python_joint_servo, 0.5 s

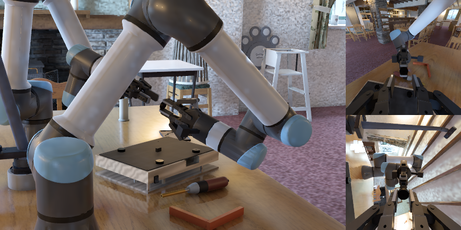R joints 2 37 98 14 42 66, 392 -96 221, -60 72 34, 21 -26 94, 22. L joints 39 9 143 222 80 -4, 345 -37 249, 60 -72 -35, -77 -64 0, 37. Camera -56 -1439 525, 32 92 -22, 95 -32 2
right.servo_j([0.034, 0.646, 1.708, 0.252, 0.736, 1.159])
right.gripper.move(0.022)
left.servo_j([0.679, 0.154, 2.497, 3.867, 1.390, -0.070])
left.gripper.move(0.037)

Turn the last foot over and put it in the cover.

right.servo_j([0.033, 0.646, 1.709, 0.252, 0.735, 1.158])
right.gripper.move(0.000)
left.servo_j([0.689, 0.193, 2.464, 3.874, 1.400, -0.066])
left.gripper.move(0.033)
